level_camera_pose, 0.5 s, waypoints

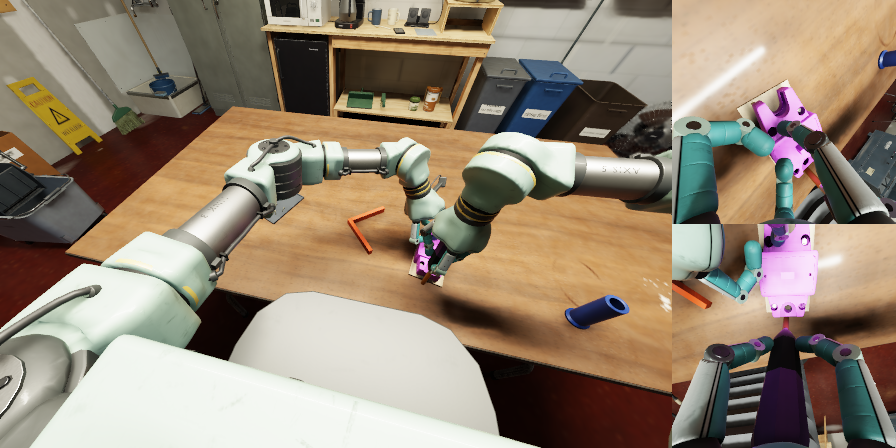R 220 424 245, -1 100 0, 55 1 -84, 29, tips 0 -22 146, 20 12 146, -19 10 145. L 265 495 359, 46 86 -24, 83 -51 -24, 10, tips 0 -1 147, 17 -10 108, -17 -9 108. Base. Camera 557, 0 78 63, 100 0 0
R555606311499600500555501416029t500500500i500500500m500500500 L566624340546586476583449476010t500500500i500500500m500500500 B500500500

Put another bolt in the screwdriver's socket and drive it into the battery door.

R555606311498600500555501416028t500501500 L560613348546586476583449476011t500500499 B500499500
